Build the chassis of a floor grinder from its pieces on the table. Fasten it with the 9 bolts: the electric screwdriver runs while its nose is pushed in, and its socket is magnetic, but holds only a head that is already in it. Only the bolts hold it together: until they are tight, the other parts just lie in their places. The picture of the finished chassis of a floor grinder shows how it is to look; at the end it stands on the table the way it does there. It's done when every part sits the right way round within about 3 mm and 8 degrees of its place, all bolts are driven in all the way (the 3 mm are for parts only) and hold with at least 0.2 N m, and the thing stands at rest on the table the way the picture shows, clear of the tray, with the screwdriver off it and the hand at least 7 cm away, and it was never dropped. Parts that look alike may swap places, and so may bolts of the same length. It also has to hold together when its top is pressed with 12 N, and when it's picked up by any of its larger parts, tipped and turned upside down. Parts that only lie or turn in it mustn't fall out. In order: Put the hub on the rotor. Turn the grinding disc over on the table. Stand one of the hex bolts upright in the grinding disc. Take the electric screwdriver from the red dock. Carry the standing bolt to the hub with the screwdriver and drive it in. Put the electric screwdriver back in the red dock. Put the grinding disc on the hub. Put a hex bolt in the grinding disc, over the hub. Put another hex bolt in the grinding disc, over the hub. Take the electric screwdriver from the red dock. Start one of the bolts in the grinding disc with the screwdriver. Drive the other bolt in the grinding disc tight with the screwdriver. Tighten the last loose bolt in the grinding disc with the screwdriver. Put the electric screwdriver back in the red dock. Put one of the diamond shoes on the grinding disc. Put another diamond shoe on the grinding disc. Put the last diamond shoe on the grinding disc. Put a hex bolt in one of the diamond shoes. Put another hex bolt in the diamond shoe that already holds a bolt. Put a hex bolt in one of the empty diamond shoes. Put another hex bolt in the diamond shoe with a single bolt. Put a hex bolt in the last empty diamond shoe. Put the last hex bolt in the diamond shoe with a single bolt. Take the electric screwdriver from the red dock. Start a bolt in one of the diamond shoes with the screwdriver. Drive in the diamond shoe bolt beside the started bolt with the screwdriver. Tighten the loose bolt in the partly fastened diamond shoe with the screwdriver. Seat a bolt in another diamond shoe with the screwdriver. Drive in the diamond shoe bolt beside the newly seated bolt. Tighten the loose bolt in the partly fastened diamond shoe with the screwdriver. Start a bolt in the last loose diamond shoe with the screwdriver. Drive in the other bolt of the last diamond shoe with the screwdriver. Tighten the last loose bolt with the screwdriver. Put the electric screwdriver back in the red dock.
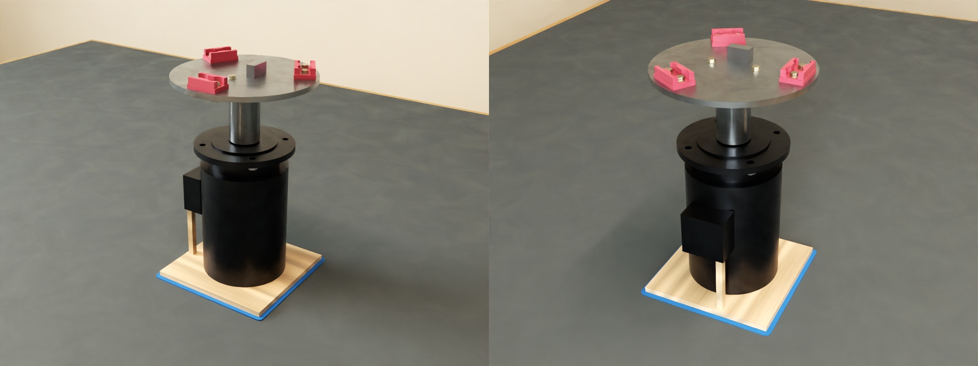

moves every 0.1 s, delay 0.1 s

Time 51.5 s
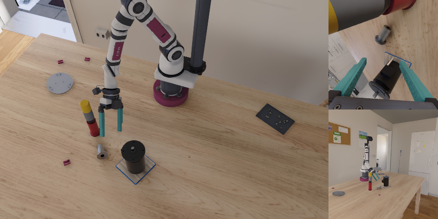C555 R448756395496575434566552555080

R489524487497509494500
R494520493498504498500
R498514498
hold
R500501500500500500500
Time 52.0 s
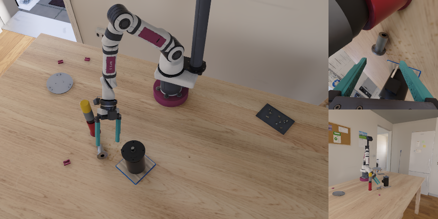C555 R444767391494573432576548545080

hold
R500500499
hold
hold
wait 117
R500499501501500500465
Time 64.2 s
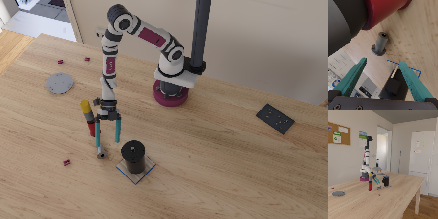C555 R444767391494573432576548545080

R501497503504501502500
R503494507508500504500
R508487515512497508500
R511482522515493512500
R512481521513487515500
